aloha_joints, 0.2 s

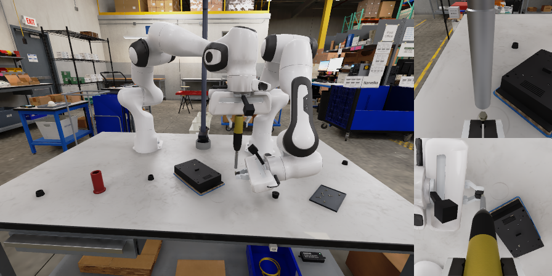R joints 34 33 17 76 -9 73 42, 546 163 316, 0 0 -100, 17 -98 0, 30. L joints -6 30 6 128 83 75 23, 547 175 120, 0 -97 -22, -100 0 0, 2. Camera 1169 94 487, -94 -6 -34, -6 100 1
[-0.106, 0.523, 0.111, 2.228, 1.448, 1.314, 0.408, 0.02, 0.600, 0.570, 0.304, 1.322, -0.166, 1.279, 0.733, 0.38]

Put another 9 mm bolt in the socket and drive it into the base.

[-0.106, 0.522, 0.111, 2.229, 1.447, 1.314, 0.408, 0.00, 0.601, 0.576, 0.303, 1.330, -0.168, 1.264, 0.734, 0.00]
